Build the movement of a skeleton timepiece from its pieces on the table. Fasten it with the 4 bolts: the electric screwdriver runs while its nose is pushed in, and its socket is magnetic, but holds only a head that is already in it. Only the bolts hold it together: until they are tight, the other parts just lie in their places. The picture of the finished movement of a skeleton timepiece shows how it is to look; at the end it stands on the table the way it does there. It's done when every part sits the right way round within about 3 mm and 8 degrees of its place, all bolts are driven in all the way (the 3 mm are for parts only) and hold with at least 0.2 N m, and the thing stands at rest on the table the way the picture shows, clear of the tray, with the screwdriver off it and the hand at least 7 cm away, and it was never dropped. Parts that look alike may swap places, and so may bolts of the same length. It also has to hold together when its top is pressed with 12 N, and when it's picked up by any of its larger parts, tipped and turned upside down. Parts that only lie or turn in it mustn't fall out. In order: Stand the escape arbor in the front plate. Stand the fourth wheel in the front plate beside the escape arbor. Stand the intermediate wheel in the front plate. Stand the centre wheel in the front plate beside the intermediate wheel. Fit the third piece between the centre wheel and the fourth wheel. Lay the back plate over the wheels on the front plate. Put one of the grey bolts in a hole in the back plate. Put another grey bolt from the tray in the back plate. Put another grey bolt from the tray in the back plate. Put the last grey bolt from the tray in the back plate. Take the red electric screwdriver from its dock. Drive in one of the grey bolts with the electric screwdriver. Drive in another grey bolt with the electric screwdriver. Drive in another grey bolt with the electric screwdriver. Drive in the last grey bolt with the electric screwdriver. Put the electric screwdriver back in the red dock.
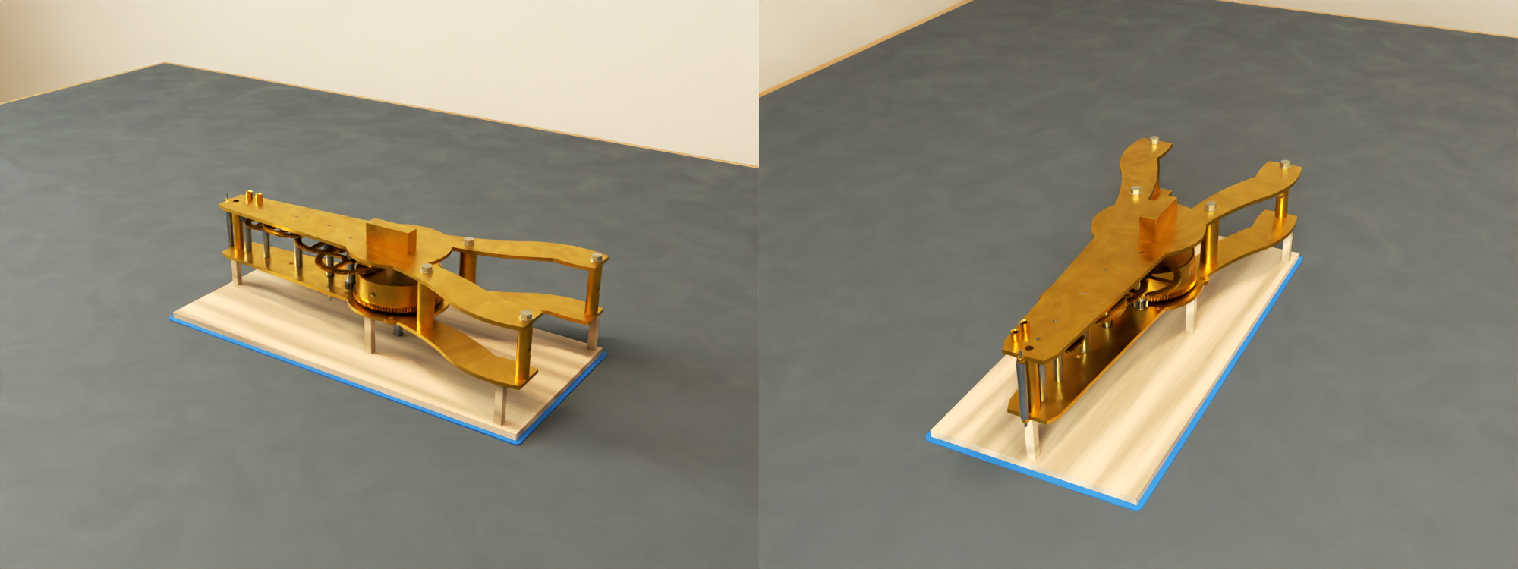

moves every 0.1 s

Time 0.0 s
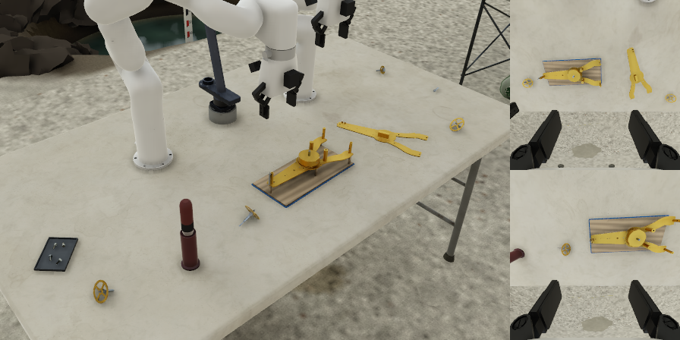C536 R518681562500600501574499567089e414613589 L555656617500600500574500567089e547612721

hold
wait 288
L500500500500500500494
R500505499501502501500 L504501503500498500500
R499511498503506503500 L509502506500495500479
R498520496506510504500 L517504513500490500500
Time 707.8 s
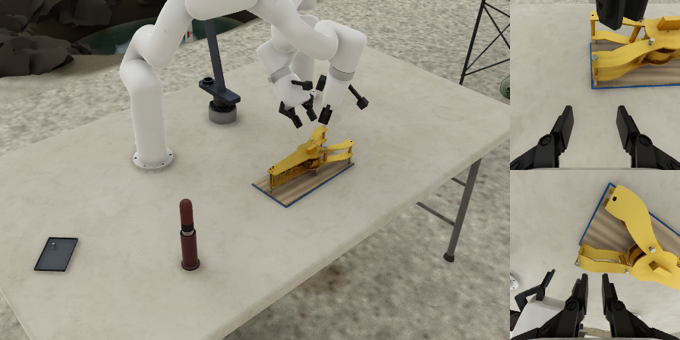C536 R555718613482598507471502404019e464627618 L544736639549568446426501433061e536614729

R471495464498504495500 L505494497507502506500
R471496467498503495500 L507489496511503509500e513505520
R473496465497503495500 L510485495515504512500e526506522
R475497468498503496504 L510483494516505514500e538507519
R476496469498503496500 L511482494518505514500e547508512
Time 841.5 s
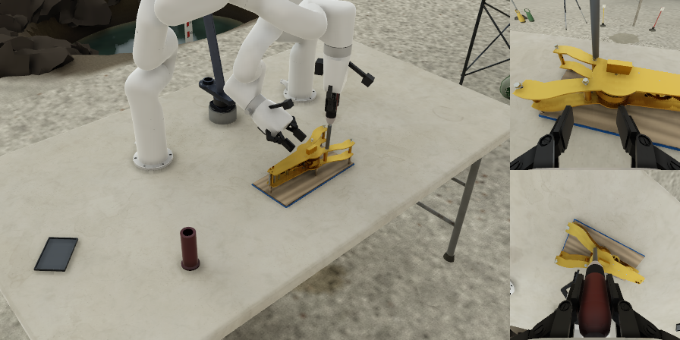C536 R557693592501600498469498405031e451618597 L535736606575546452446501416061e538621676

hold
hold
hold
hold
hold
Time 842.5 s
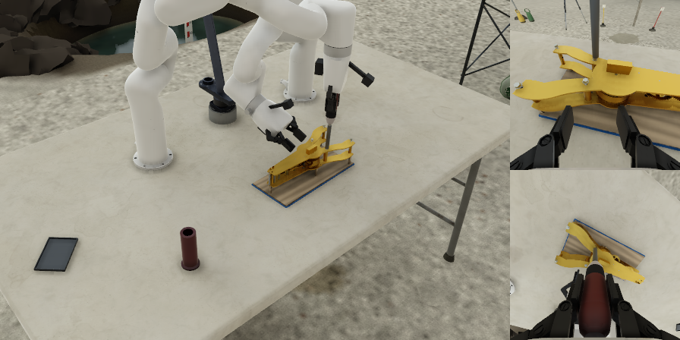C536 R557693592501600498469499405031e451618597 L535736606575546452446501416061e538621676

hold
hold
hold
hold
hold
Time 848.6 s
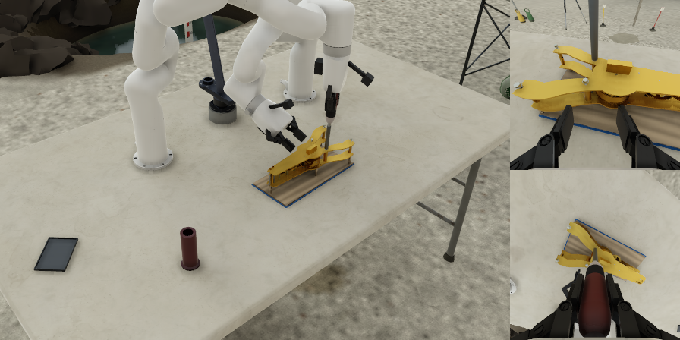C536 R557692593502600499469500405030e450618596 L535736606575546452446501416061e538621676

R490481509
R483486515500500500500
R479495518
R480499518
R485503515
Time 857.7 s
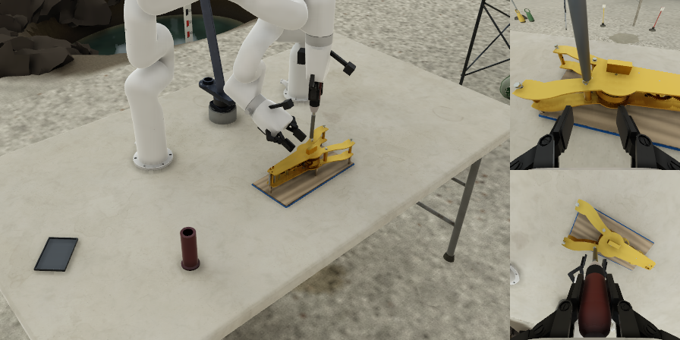C536 R546690603503600499469500405030e439613601 L535736606575546452446501416061e538621676

R502501501
R504502501
hold
hold
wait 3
R500500500
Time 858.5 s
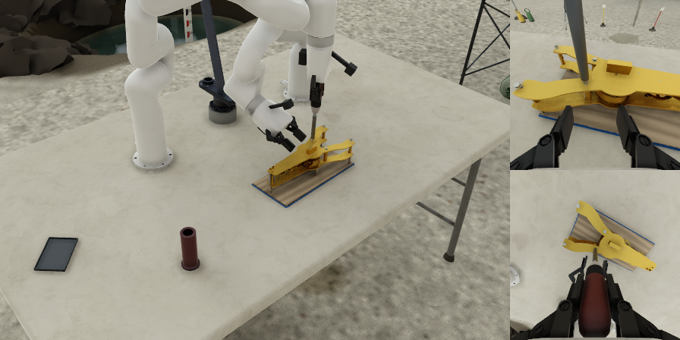C536 R547691603503600499469500405030e440614600 L535736606575546452446501416061e538621676

R500502500
R500505500
R500507500
R500509500
hold
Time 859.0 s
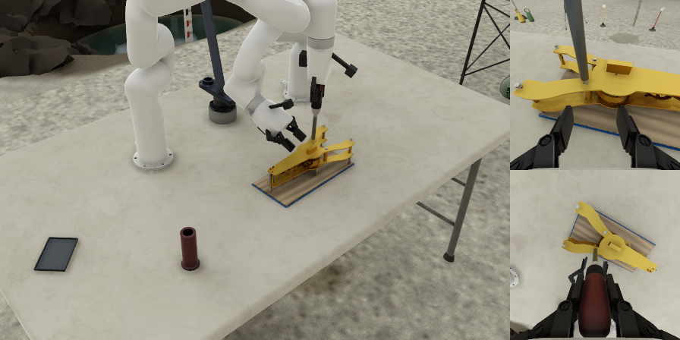C536 R547692603503600499469500405030e440614600 L535736606575546452446501416061e538621676

R499507500
hold
R498508502
hold
R498508502
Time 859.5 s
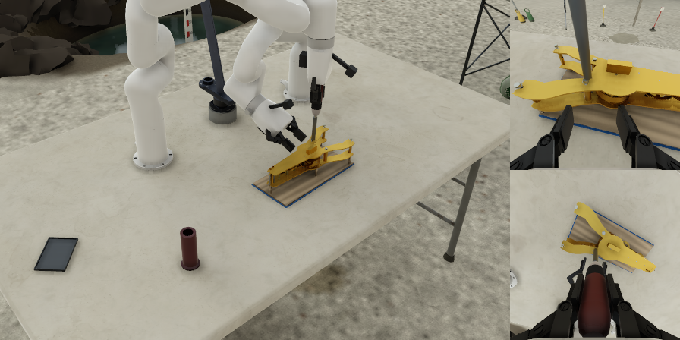C536 R547692602503600498469499405031e440614600 L535736606575546452446501416061e538621676

R498508502
R499509502
hold
hold
hold
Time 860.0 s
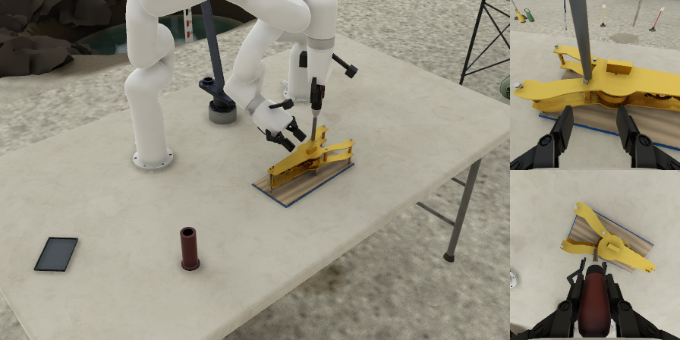C536 R547692602503600497468498405030e440614600 L535736606575546452446501416061e538621676

hold
hold
R499508504
hold
hold
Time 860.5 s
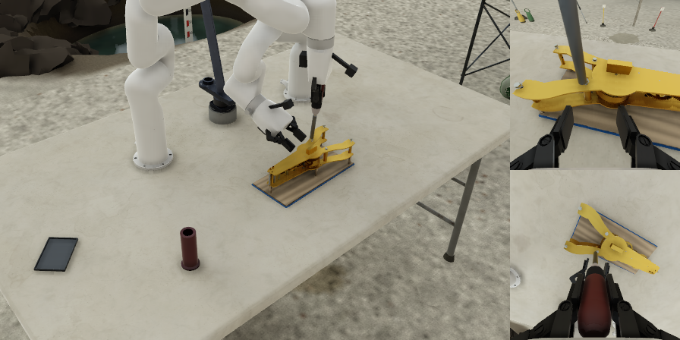C536 R548692603505600499469501405030e440614600 L535736606575546452446501416061e538621676

R496509498
hold
R496510499
R496510500
hold
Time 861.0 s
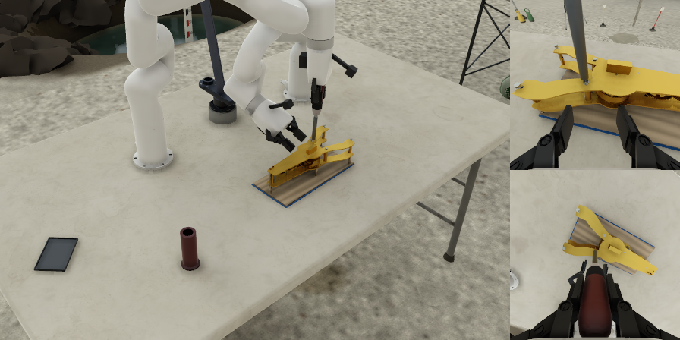C536 R548693602505600498469500405030e439614600 L535736606575546452446501416061e538621676

R496510502
hold
hold
hold
hold
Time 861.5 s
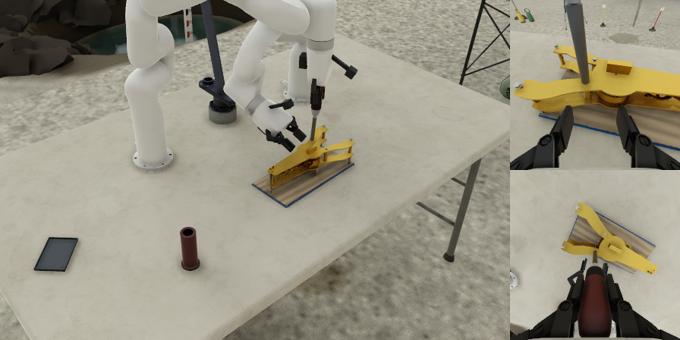C536 R548694603504600498469500405030e440614600 L535736606575546452446501416061e538621676

R497508501
R497508501
R498509501
hold
hold
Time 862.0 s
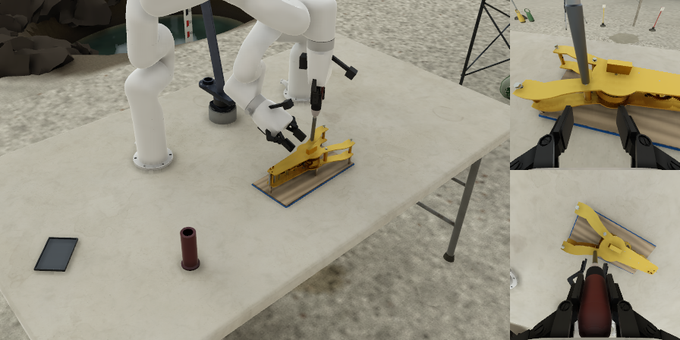C536 R548694603504600498469499405030e440614600 L535736606575546452446501416061e538621676

R497509501
hold
hold
hold
hold
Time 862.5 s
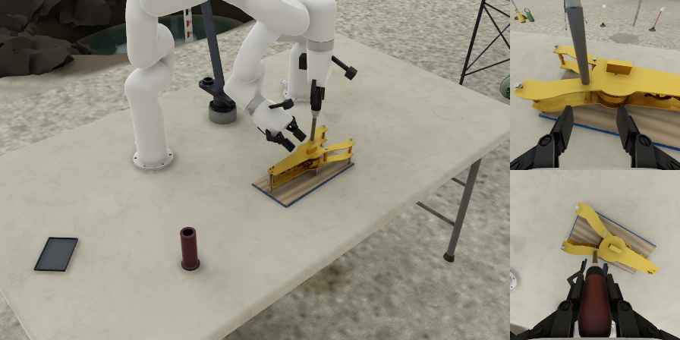C536 R548694603504600498469499405030e440614600 L535736606575546452446501416061e538621676

hold
R498509501
hold
hold
hold
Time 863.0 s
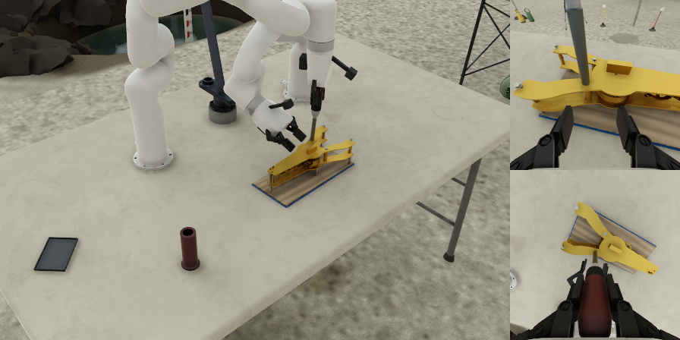C536 R548694603504600498469499405030e440614600 L535736606575546452446501416061e538621676

R497508501
hold
hold
hold
hold
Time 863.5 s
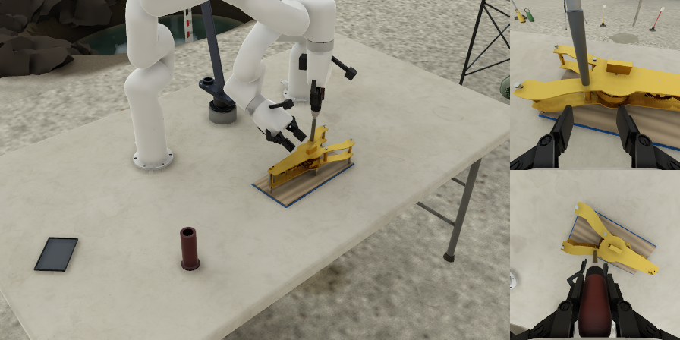C536 R547695603504600498469500405030e440614600 L535736606575546452446501416061e538621676

hold
hold
hold
hold
hold
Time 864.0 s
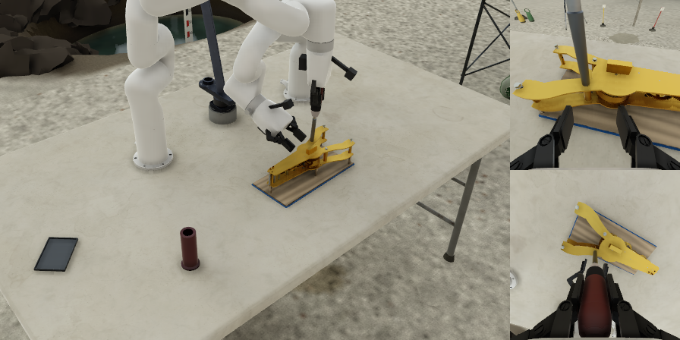C536 R547695603504600498469500405030e440614600 L535736606575546452446501416061e538621676

hold
hold
hold
hold
hold
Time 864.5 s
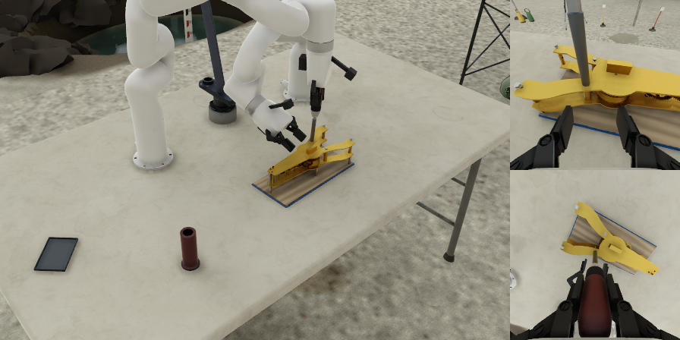C536 R547695603504600498469500405030e440614600 L535736606575546452446501416061e538621676

hold
hold
hold
hold
hold
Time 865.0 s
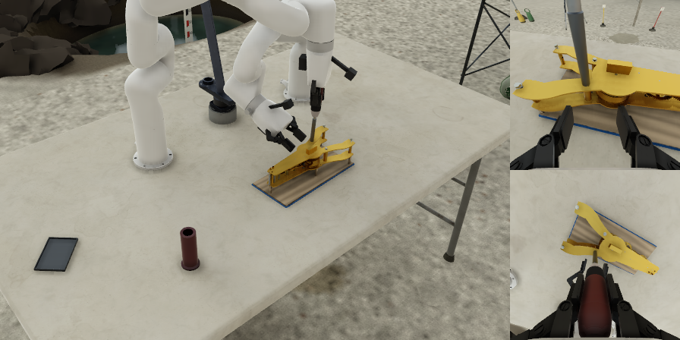C536 R547695603504600498469500405030e440614600 L535736606575546452446501416061e538621676

hold
hold
hold
hold
hold
hold
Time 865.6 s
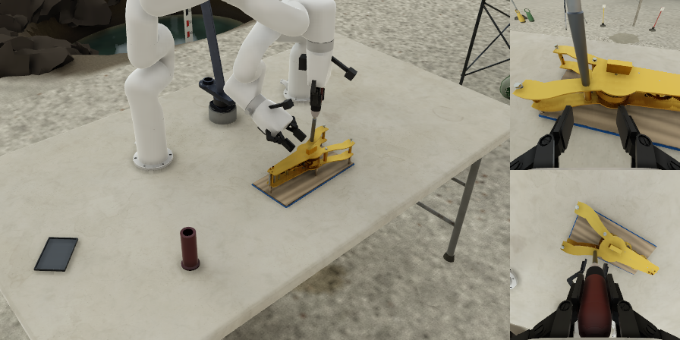C536 R547695603504600498469500405030e440614600 L535736606575546452446501416061e538621676

hold
hold
hold
hold
hold
hold
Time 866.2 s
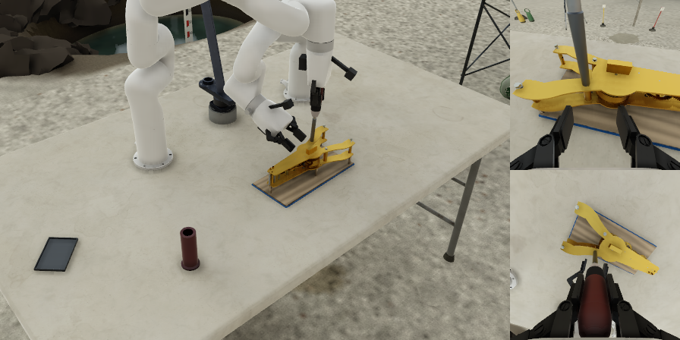C536 R547695603504600498469500405030e440614600 L535736606575546452446501416061e538621676

hold
hold
hold
hold
hold
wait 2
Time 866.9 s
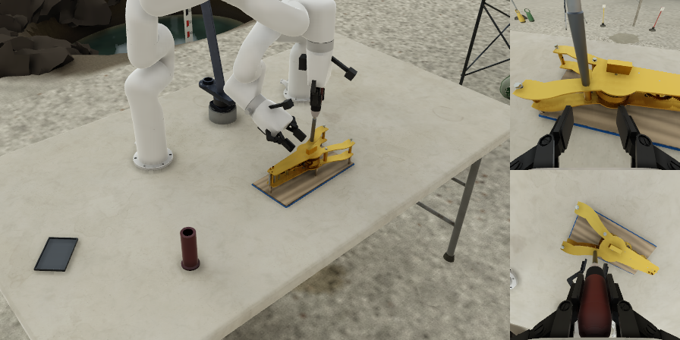C536 R547695603504600498469500405030e440614600 L535736606575546452446501416061e538621676

hold
hold
hold
hold
hold
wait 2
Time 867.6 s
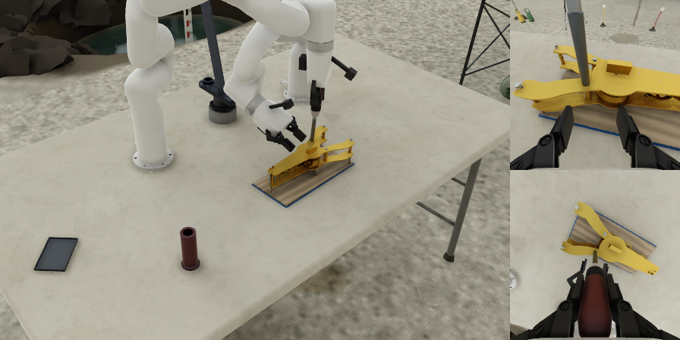C536 R547695603504600498469500405030e440614600 L535736606575546452446501416061e538621676

hold
hold
hold
hold
hold
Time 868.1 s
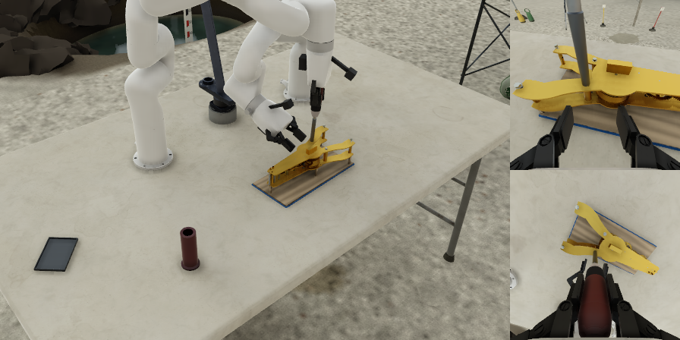C536 R547695603504600498469500405030e440614600 L535736606575546452446501416061e538621676

hold
hold
hold
hold
hold
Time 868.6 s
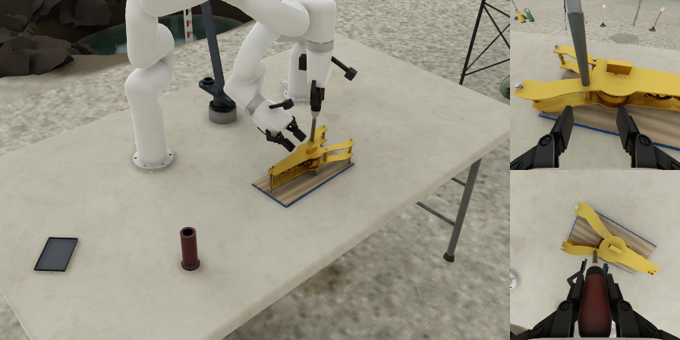C536 R547695603504600498469500405030e440614600 L535736606575546452446501416061e538621676

hold
hold
hold
hold
hold
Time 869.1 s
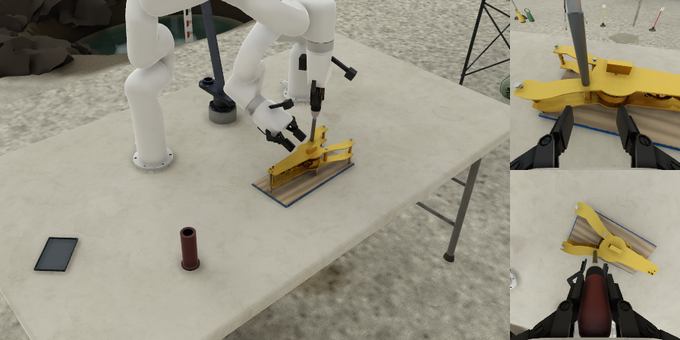C536 R547695603504600498469500405030e440614600 L535736606575546452446501416061e538621676

hold
hold
hold
hold
hold
hold
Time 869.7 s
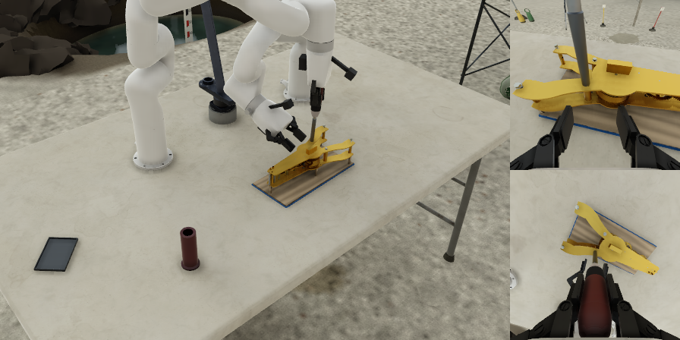C536 R547695603504600498469500405030e440614600 L535736606575546452446501416061e538621676

hold
hold
hold
hold
hold
hold
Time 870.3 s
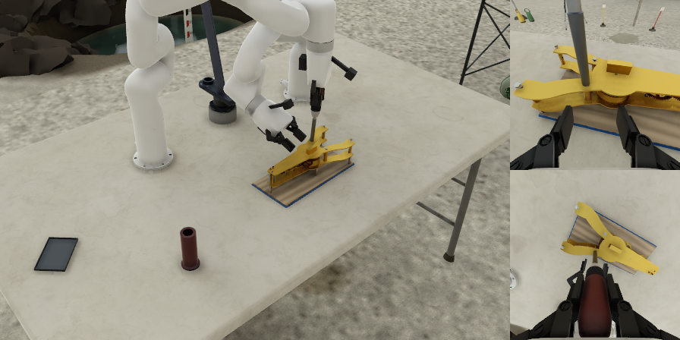C536 R547695603504600498469500405030e440614600 L535736606575546452446501416061e538621676

hold
hold
hold
hold
hold
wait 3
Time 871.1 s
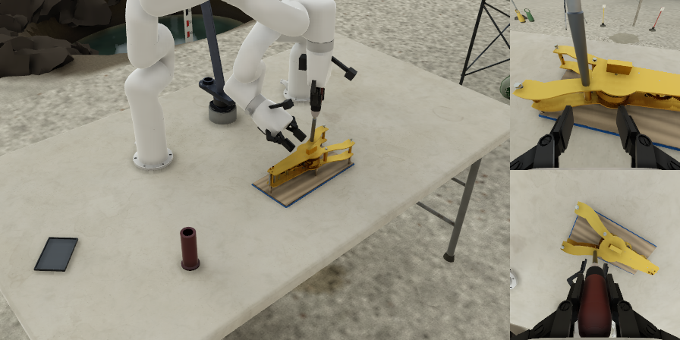C536 R547695603504600498469500405030e440614600 L535736606575546452446501416061e538621676

hold
hold
hold
hold
hold
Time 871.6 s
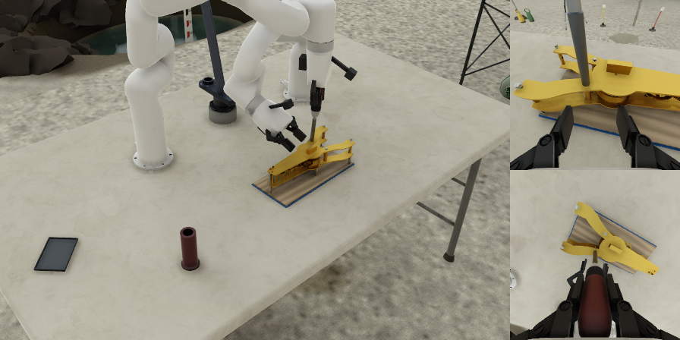C536 R547695603504600498469500405030e440614600 L535736606575546452446501416061e538621676

hold
hold
hold
hold
hold
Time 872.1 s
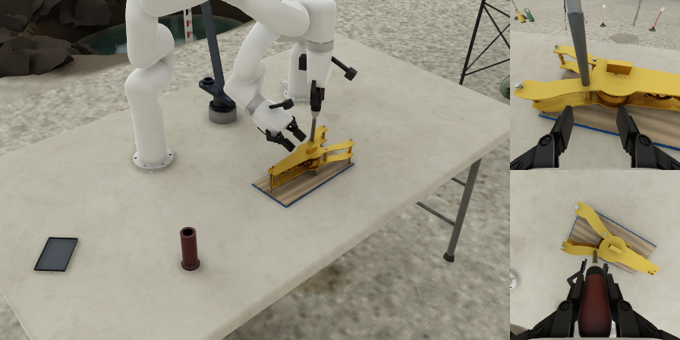C536 R547695603504600498469500405030e440614600 L535736606575546452446501416061e538621676

hold
hold
hold
hold
hold
hold
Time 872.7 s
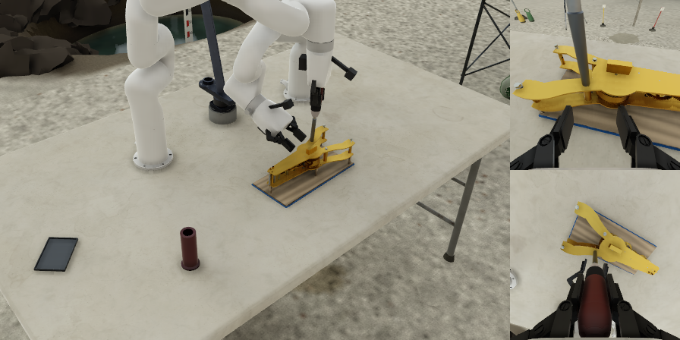C536 R547695603504600498469500405030e440614600 L535736606575546452446501416061e538621676

R498504501 L499500501499502500500
R498501501 L497500503500505500500
R498498501 L495501505500507500500
R498495502 L495501506500508500500
R499487503 L495500506500508500500
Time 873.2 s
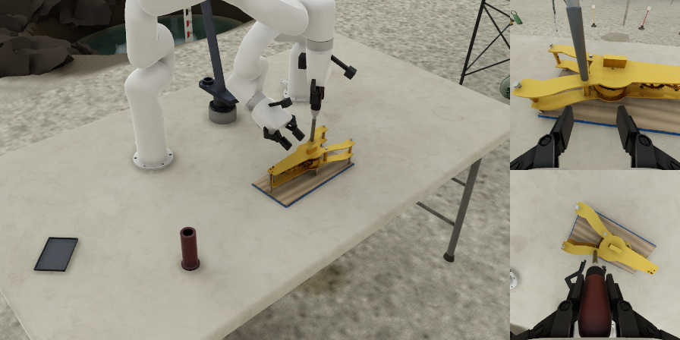C536 R547693603504600498469500405030e440614600 L533736608569546444437501422061e538620679

R502478505 L494499505500508501500
R509482517 L495499505500507500500
R514494530500500500500 L496500505500506500500
R517499539499499498500 L497499503
R517497535
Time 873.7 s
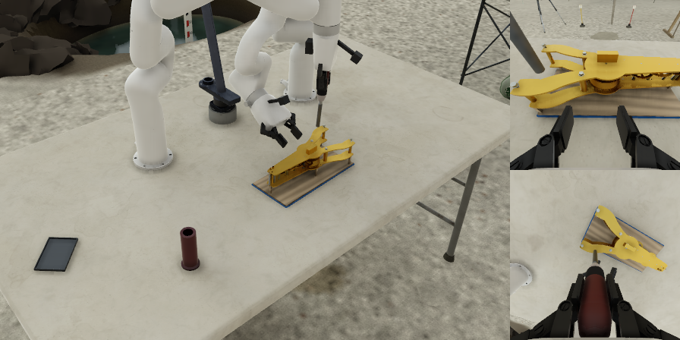C536 R553687616505600498469500405030e445615601 L531736611563546438430500429061e537618683

R514500528500500498500
R510504523
R506506514
R502507505
R501505499
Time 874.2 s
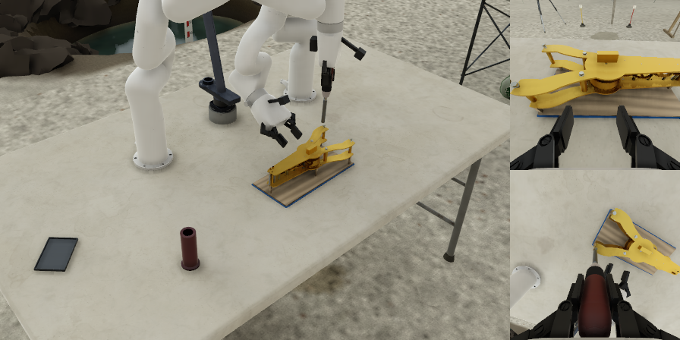C536 R557690624506600498469500405030e450617602 L531736611563546438430500429061e537618683

hold
hold
R500499500
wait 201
R500500500
R501501498
R501502497500500499500
